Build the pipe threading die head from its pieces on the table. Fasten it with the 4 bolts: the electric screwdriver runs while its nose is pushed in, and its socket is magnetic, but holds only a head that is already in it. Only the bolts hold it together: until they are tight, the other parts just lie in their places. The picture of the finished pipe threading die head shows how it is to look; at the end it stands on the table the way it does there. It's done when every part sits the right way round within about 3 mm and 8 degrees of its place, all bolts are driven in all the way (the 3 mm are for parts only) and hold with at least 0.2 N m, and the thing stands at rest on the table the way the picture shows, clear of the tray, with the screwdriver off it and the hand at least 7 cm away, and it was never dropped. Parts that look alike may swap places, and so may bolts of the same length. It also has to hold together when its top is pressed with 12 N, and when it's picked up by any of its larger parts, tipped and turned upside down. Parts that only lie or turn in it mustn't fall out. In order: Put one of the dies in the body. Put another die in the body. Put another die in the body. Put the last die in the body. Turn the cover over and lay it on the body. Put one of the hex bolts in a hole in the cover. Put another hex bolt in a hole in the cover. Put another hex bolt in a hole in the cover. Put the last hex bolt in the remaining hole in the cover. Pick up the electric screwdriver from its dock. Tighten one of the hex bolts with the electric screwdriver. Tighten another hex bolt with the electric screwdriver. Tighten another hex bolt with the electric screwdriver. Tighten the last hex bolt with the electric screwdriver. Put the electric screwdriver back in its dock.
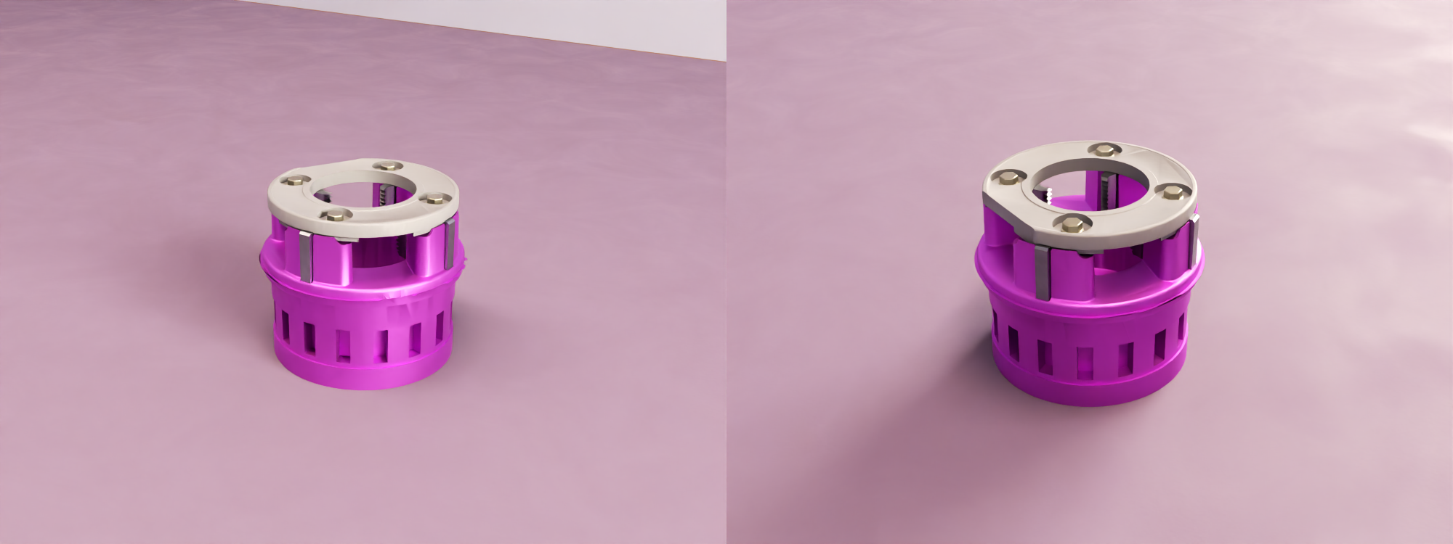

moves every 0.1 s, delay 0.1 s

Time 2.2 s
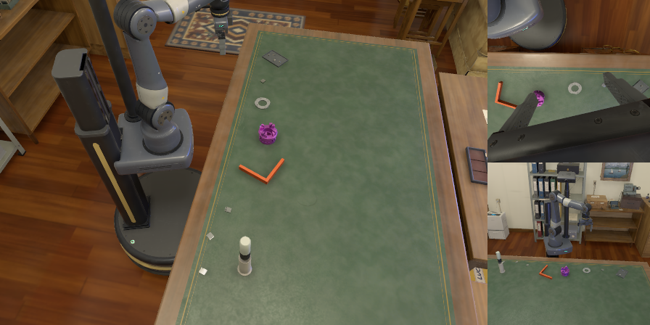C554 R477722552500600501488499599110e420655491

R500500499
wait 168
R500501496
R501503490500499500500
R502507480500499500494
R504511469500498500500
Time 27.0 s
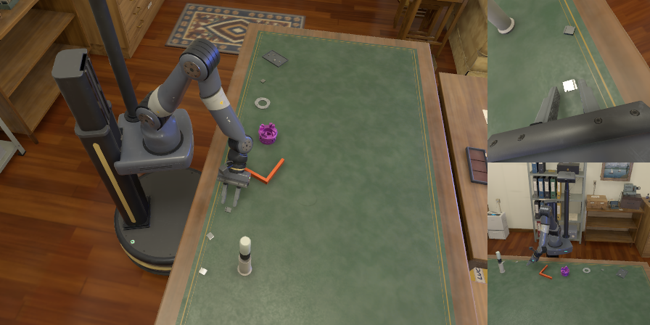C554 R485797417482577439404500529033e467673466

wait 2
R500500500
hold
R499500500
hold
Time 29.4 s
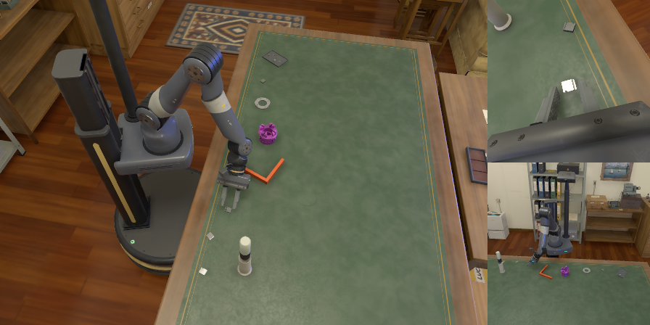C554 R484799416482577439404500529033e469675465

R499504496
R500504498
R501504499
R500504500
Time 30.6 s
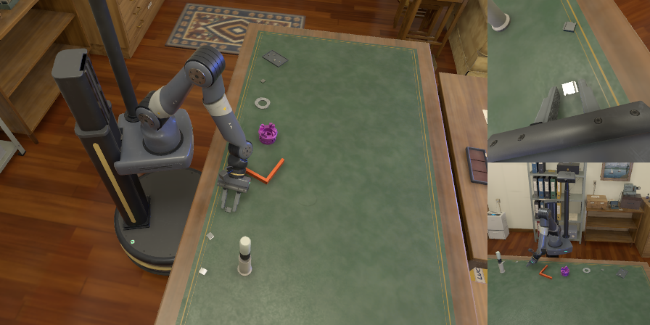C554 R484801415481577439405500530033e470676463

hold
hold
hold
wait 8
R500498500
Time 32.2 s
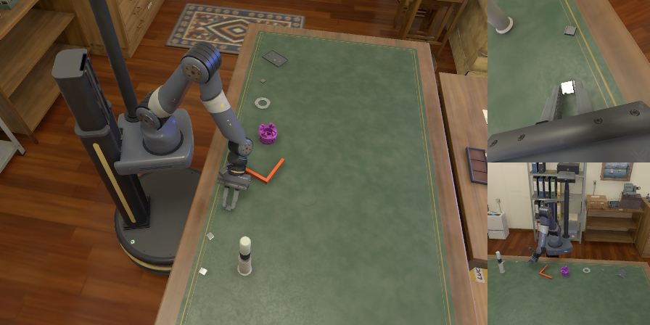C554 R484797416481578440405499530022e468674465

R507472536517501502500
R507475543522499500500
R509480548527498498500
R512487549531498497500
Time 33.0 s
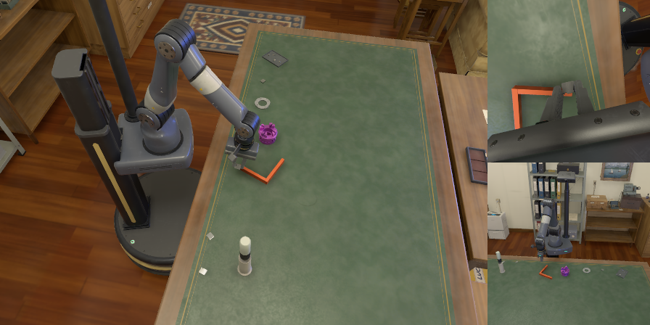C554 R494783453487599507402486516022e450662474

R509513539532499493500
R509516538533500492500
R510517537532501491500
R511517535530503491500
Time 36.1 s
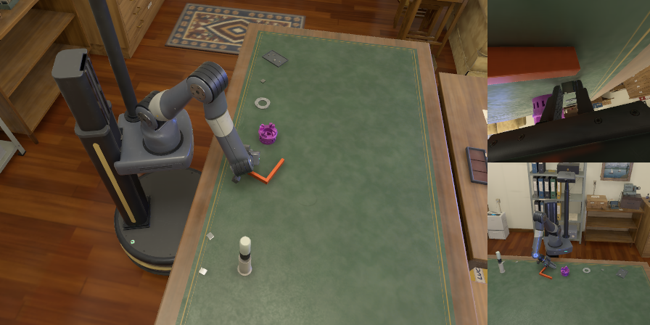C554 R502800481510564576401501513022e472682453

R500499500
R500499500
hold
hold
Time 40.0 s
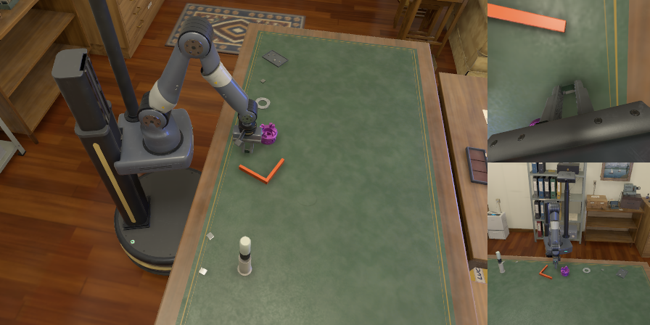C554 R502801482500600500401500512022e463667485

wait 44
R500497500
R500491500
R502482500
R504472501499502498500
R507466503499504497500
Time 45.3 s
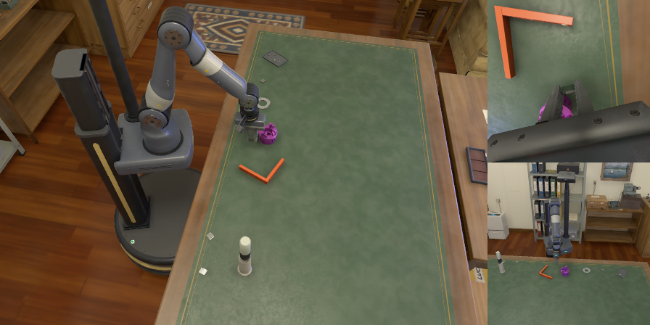C554 R507783484507600498402507519022e448660487

R527482512497514503500
R534492515495518507500
R535505517492520510500
R531514517491519510500
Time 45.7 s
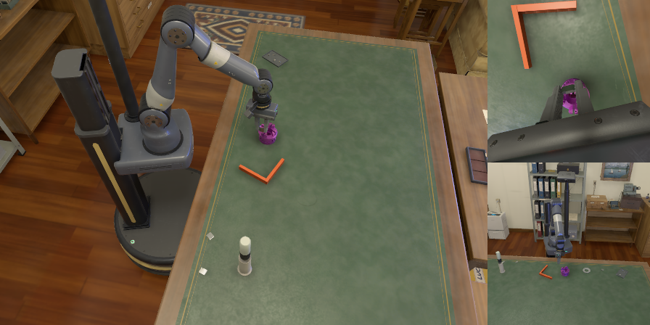C554 R519775489502600493407505537022e453662490

R526518514491517508500
R518517509493513505500
R509514504
R502509501499502500500
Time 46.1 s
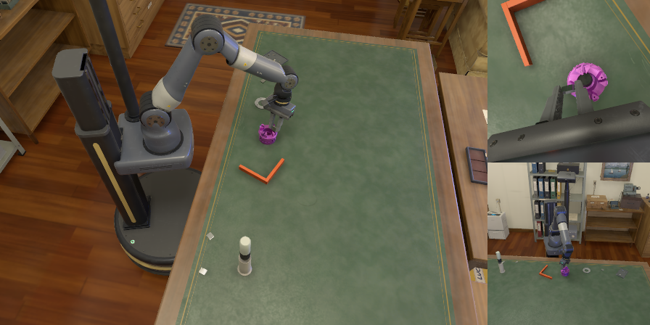C554 R530782495486597481419499559022e472674497

R499504500
hold
hold
hold
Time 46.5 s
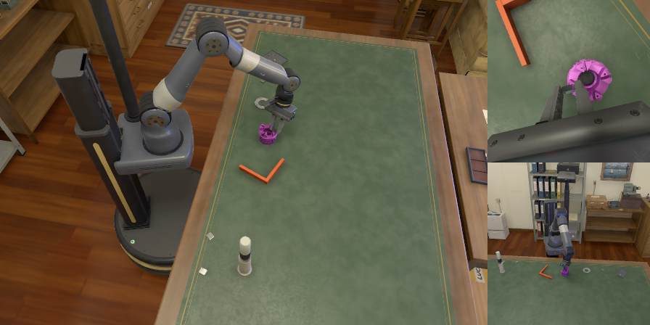C554 R531784495485597481420500560022e474675497

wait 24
R499500501
R498500504
R497500505
R498501504
R498503502
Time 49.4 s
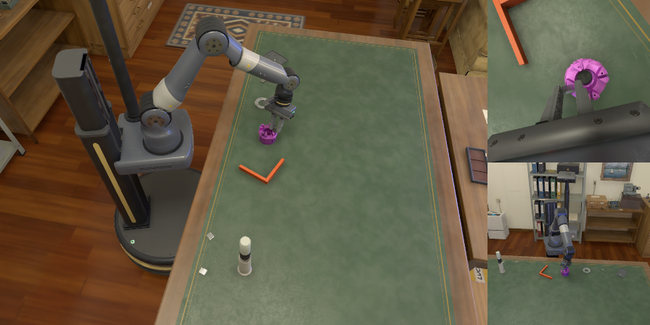C554 R530784497485597481420500560022e474675498

R498504501
R499503500
R500502500
hold
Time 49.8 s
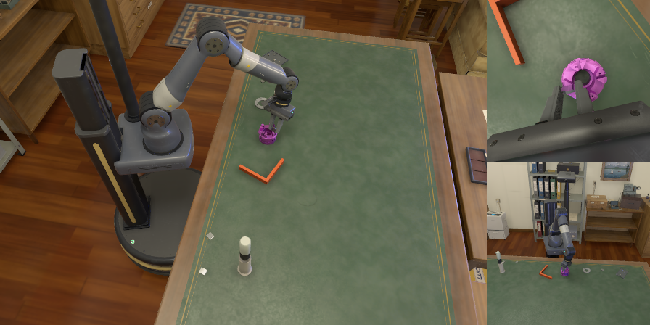C554 R530786498485597481420500560022e474676498

R500499500501500499500
R500499500502500498500
R500500501504500497500
R499500500508500495500
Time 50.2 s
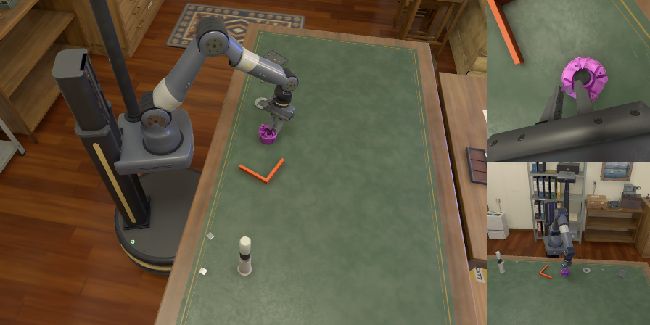C554 R530786498486597482420500560022e474675498

R499501499510499493500
R499502499510500493500
R499502499508500494500
R499503499506500496500
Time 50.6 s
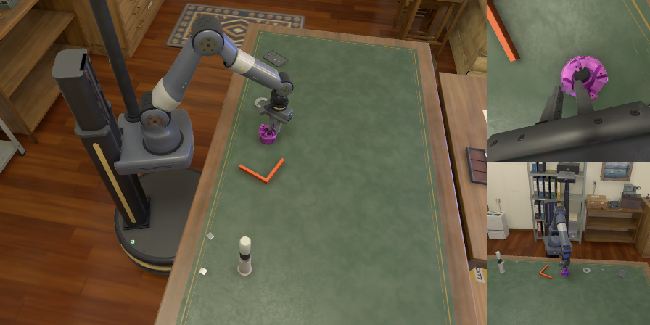C554 R530787498495600494420500560022e470672494

R499504499503500497500
R499505499
R498504500
R499504500
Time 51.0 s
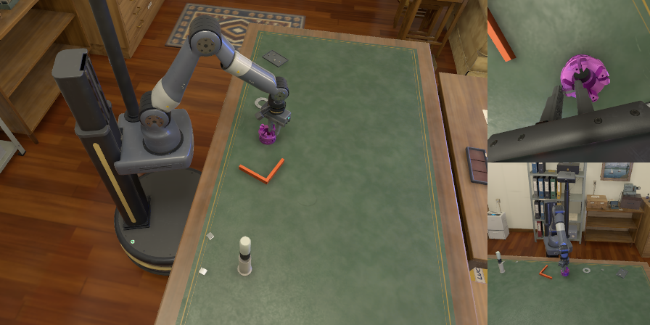C554 R530789497500600500420500560022e469671493

R499504499
R500503499
hold
R499502500
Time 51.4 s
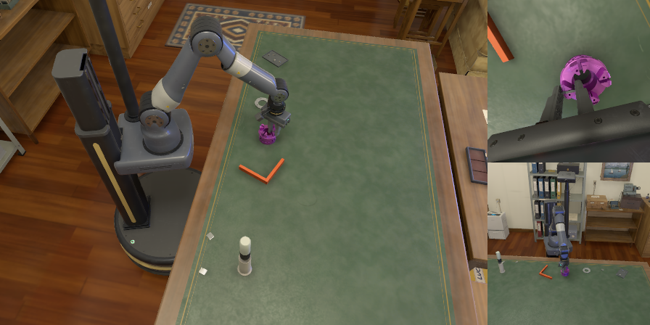C554 R530790498500600500420500560022e470672493

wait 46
R499502500501500500514
R499502500501500500509
hold
hold
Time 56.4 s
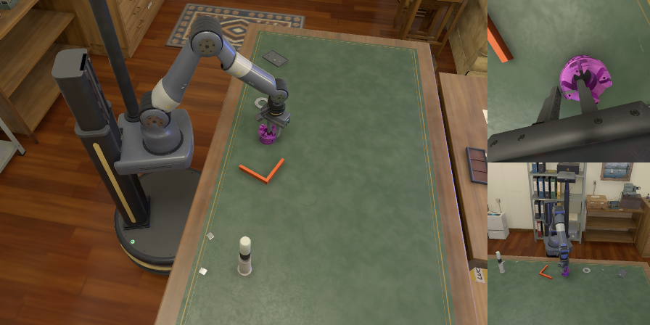C554 R530791498501600501420500560031e470672493

R499498499
R499492499
R497486497
R492484486500503501500
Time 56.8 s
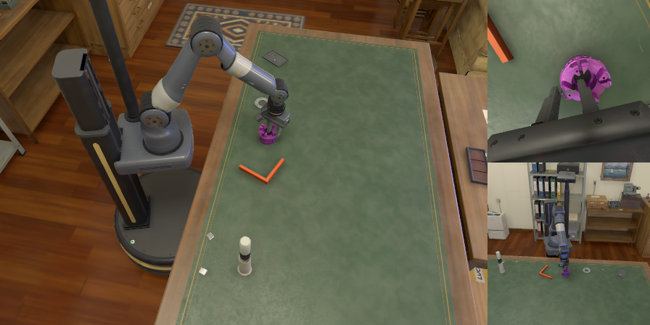C554 R530790497500600501420500560031e470672493

R486485474500506503500
R481490464500508503500
R478496458500509503500
R477498456500510503500
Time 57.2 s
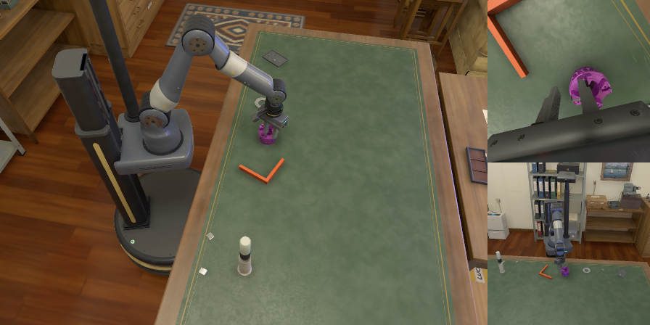C554 R524784488498600501425498566031e464668488

R479497458500511503500
R478498457500511502500
R478499457500511502500
R479498458500512501500
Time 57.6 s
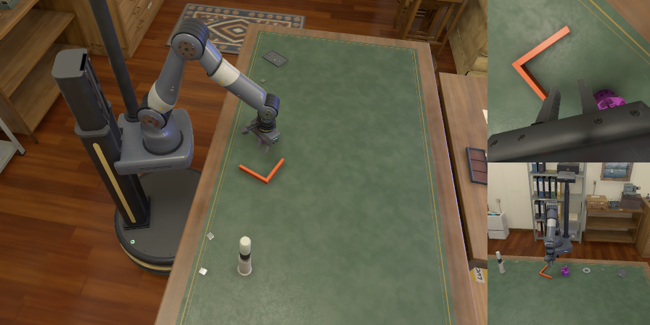C554 R514783469494600502437494577031e459666480

R479498458500512501500
R479498457500512501500
R480497458499512501504
R479497458499512501500
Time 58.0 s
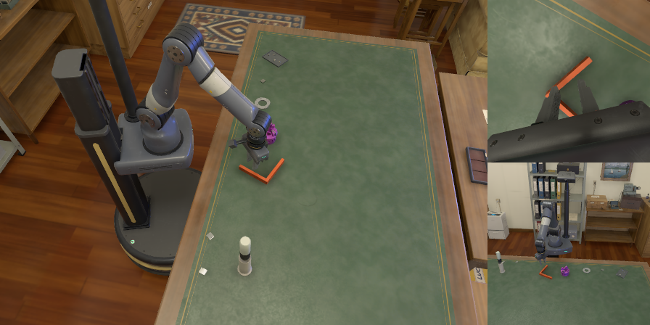C554 R505782450493600505452493587031e455665472

R479498458500512500500
R479498457499512499497
R478497456499512499500
R479496458499512500500
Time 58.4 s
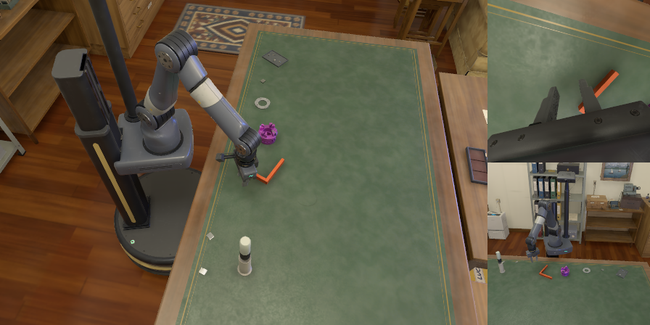C554 R496781432494600505469493595033e450665465

R479496458499511500500
R479496459498511499500
R479496458498511498500
R479496457498510498500
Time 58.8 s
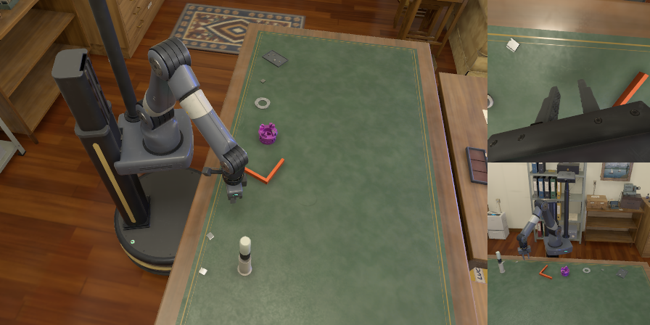C554 R487780413497600505485494599032e446666457

R480497457497509499500
R481498459497508499500
R482498465497507499500
R487499476498505499500
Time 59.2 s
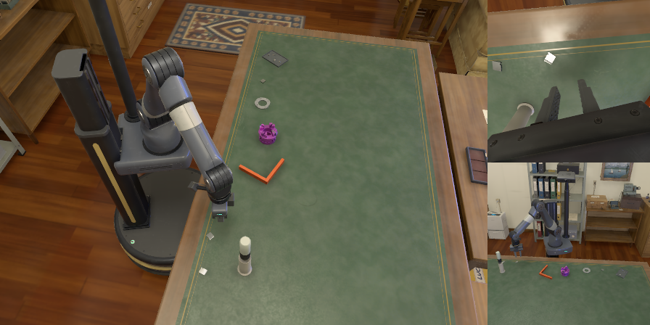C554 R478779395500600502499498600032e443668449

R493499485498503500500
R498500493499502500500
R499500499
hold
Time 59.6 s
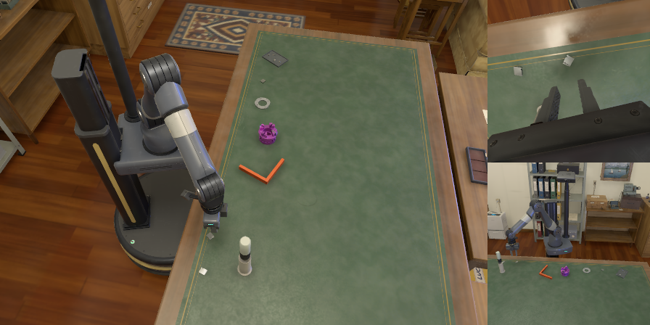C554 R474778387501600500505500600032e441669446

hold
hold
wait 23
R499501500501498499500
R498504500503495498500
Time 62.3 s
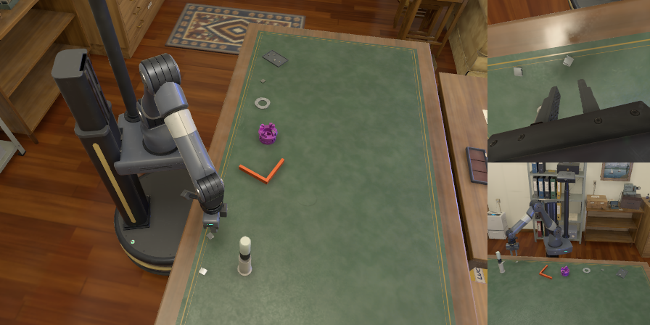C554 R474778387501600500505500600032e441669446

R497508500507489495500
R496511500511484492500
R494513500512481488500
R493515501512479484500
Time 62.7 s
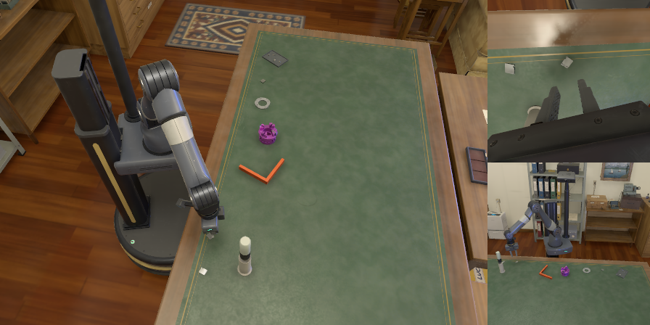C554 R473782387507599511490490599032e440672441

R494515501510479481500
R495513501508480479500
R494512501506482478500
R494512501504484476500
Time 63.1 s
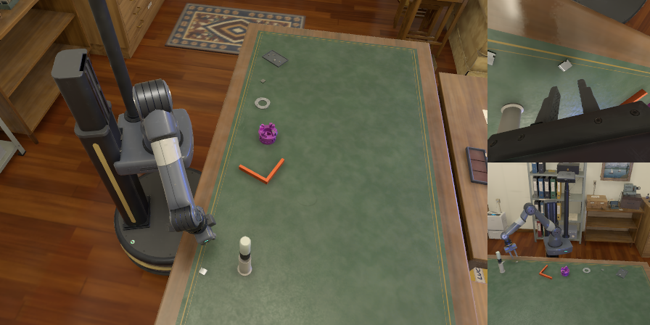C554 R470788387527591531456483588032e436679430

R495515500502487478500
R497519500501490482500
R498518501500494489500
R498515501
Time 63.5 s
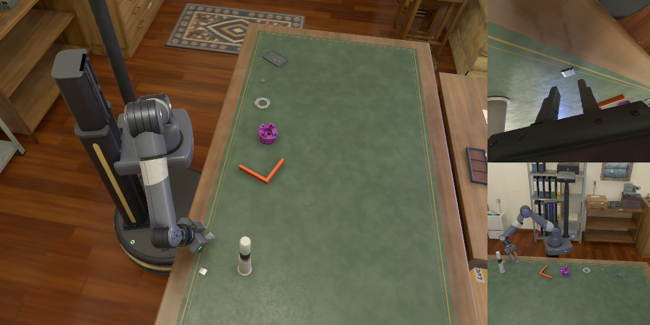C554 R468795386547578541436498577032e431688420

R500509501
R500504501500500500500
R500500501
hold
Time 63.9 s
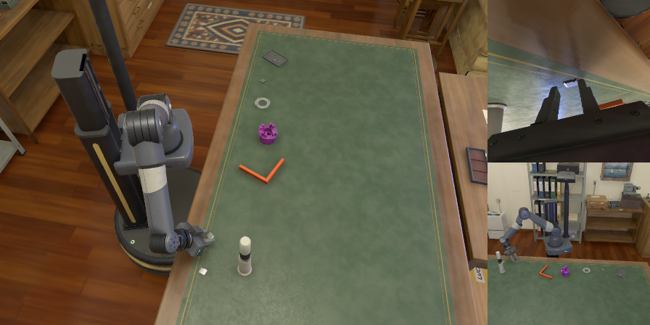C554 R468800387549576542434500575032e430691417

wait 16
R500500501
R500501503
R501502504500501500500
R502503503
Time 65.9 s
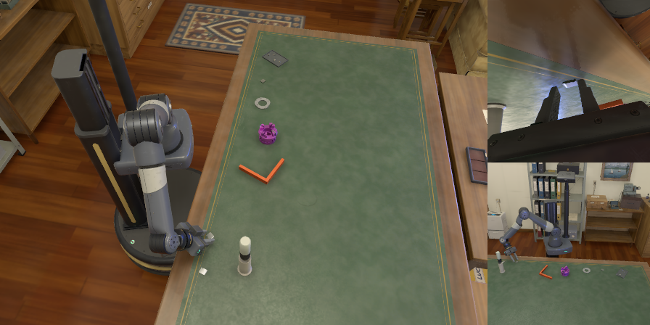C554 R468800387549576542434500575032e430691417

R502503503
R503503503
R503502503
R503502504
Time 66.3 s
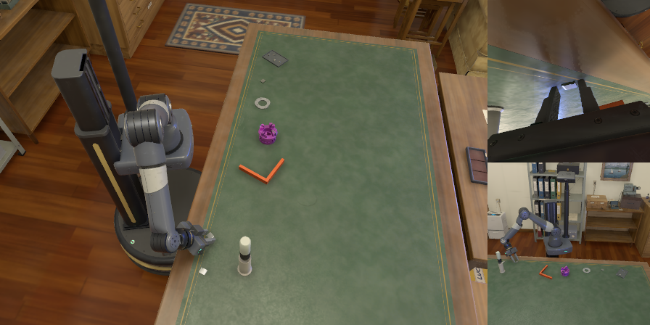C554 R469801388549576542435500576032e431691417

R500500501
hold
hold
hold
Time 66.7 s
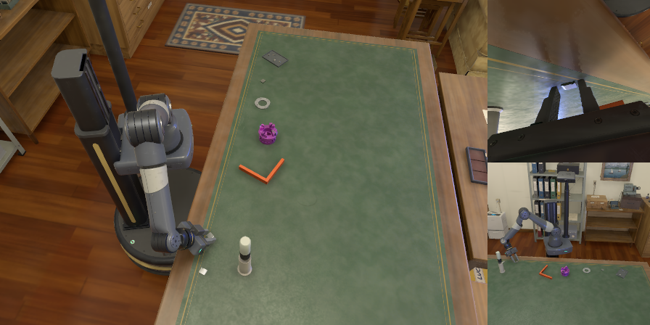C554 R469801388549576542435500576032e431691417

hold
hold
R500500500499500500468
hold
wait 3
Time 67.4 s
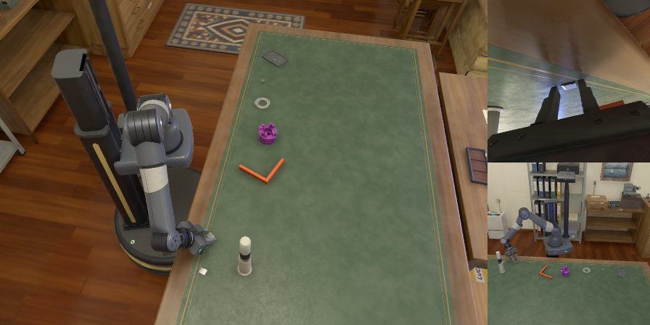C554 R469801388549576542435501576032e431691417

hold
R500500501
hold
hold
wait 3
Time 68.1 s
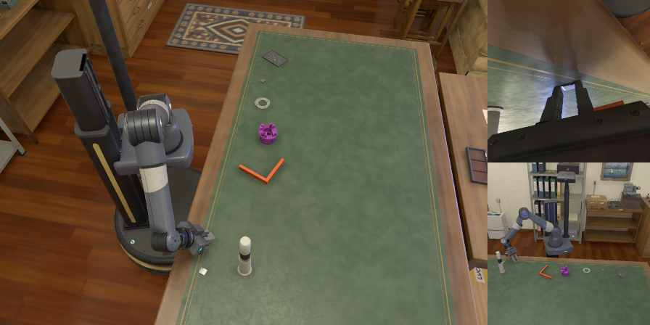C554 R469801388549577541435501576022e431691417

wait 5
R500499501
R501494501
R501488503501501501500
R505484514507504505500
R510483528513508511500
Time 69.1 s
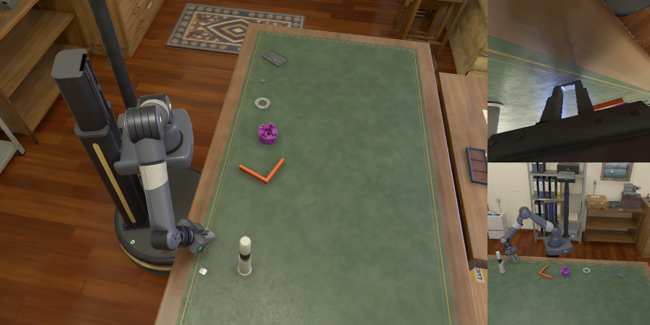C554 R469798389549576542436498577022e431689419

R514486539517510516500
R517490546519511520500
R516495546519511522500
R516496544517511524500
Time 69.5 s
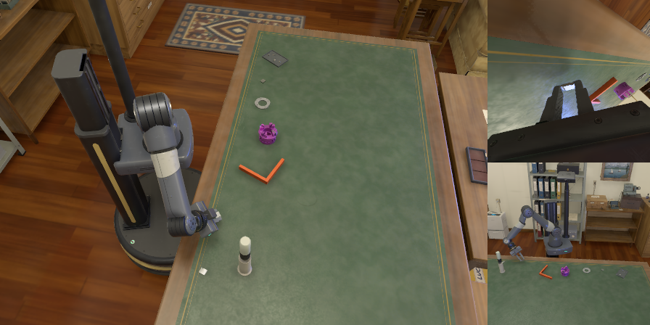C554 R476793407537575555454463581022e437684425

R516494545515510526500
R516492547513509527500
R515494546510508527500
R515496546508507528500
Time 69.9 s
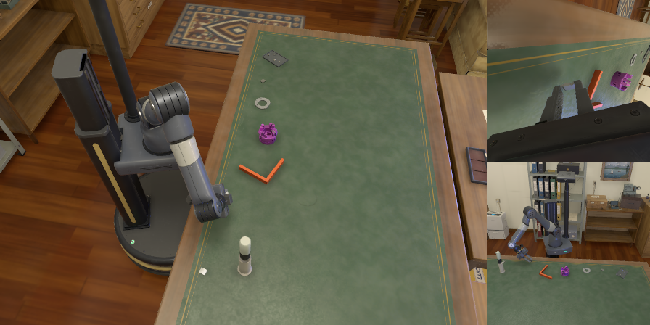C554 R483790426517572567486434574022e447681432

R515497547505505530500
R515497548502504531500
R515497546499504530500
R515498544496504529500
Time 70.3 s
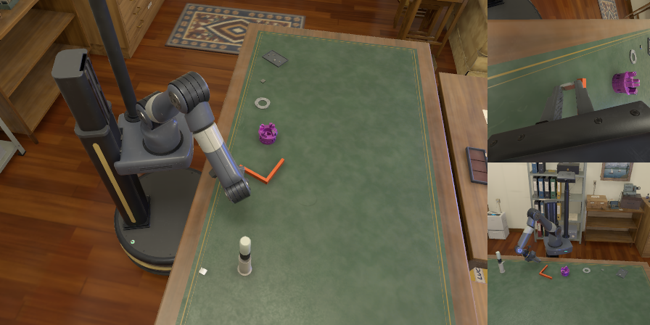C554 R490789447490569571523432570022e460681441

R516500543493503529500
R515501541490502528500
R513503536489501524500
R510506531489501519500
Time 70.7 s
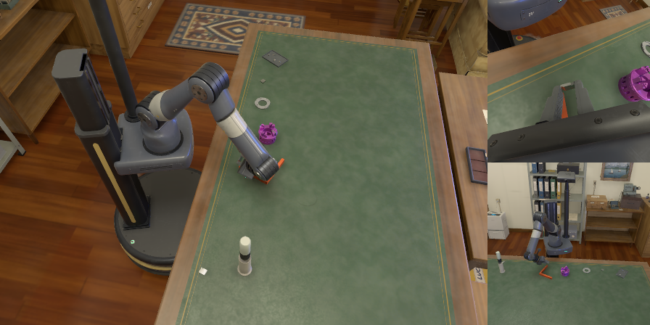C554 R497789466462567564550457575022e473683453

R510508531488502518500
R512509533486501518500
R511513530486501516500
R509516524488501512500
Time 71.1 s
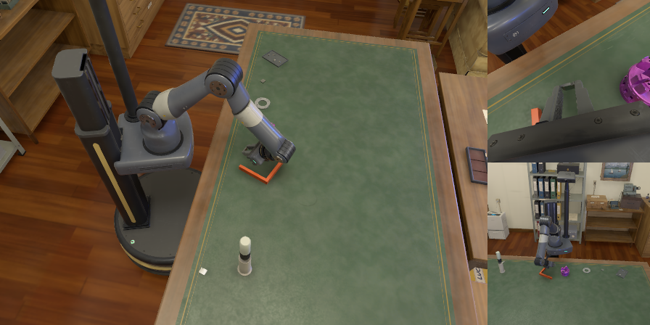C554 R502793480444565551559487580022e484688464

R504514514493501506500
R500511505497500502500
R499506500
hold
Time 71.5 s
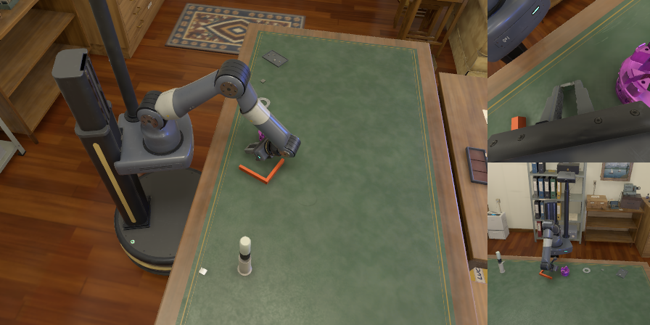C554 R504799485439564546560500580022e490694470

hold
hold
R499500500
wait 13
R498500499500501500500
R497501498500501499500
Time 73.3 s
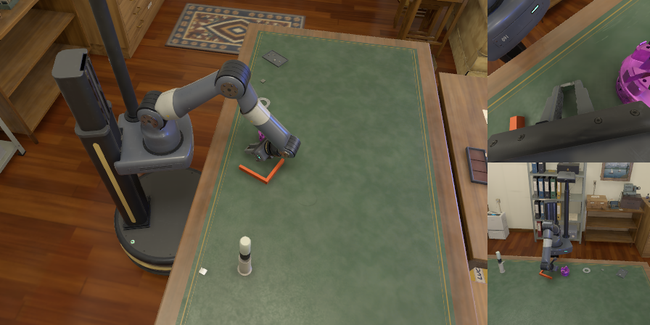C554 R504800485439564546560500580022e490694470

R498502499
R499499500500500500500
hold
hold
hold
